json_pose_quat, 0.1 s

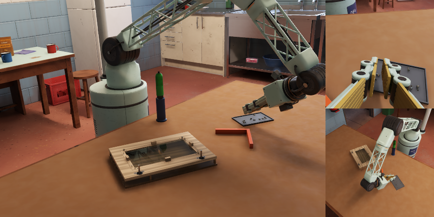R 451 -506 68, -20 81 -55, 98 18 -8, 11. Base. Camera -254 -1656 574, 26 90 -35, 95 -30 -5
{"arm": {"position": [0.451, -0.506, 0.068], "rotation": [0.386, -0.576, -0.666, -0.276], "gripper": 0.011}, "base": [0.000, 0.000, 0.000]}

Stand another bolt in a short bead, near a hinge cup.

{"arm": {"position": [0.487, -0.480, 0.064], "rotation": [0.420, -0.543, -0.649, -0.329]}}
